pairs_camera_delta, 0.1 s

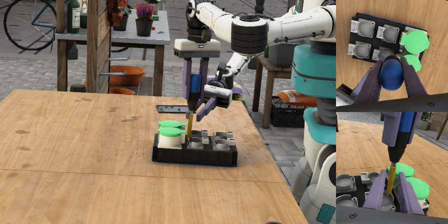R 81 11 1737, -44 47 -77, -90 -23 38, 24. L 76 -52 1689, -7 95 29, -93 4 -36, 36. Base. Camera 1363, 6 -96 -27

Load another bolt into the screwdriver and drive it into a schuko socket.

R: position x=-2 y=+5 z=-8 rotation rx=-0.8 ry=+8.7 rz=+3.2 | L: position x=+1 y=+1 z=+0 rotation rx=-0.2 ry=+0.2 rz=-0.5 grip=-10 | base forward=+0 left=+0 turn_left=+0.0
